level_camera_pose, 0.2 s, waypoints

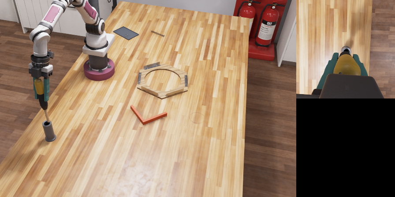R -404 861 969, -9 96 -27, -95 -1 30, 31. Camera 1107, 1 66 75, 100 -2 0
R399715492491596473405499530031

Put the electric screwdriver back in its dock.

R397718493490596473405499531000
